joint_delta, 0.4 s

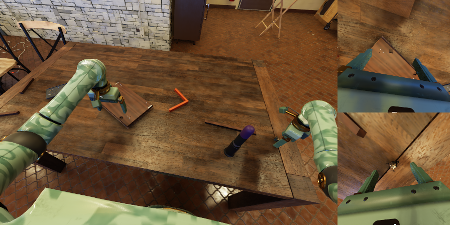R joints 44 26 -2 44 53 -103 144, 521 -471 785, 0 0 -100, 78 -63 -1, 86. L joints 37 37 -25 91 95 -134 73, 486 336 894, 0 0 -100, -4 100 0, 110. Torso joints 367. Base. Camera 130 12 1396, 60 10 -79, 16 -99 0

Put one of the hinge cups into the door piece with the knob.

R496498496497492517495490
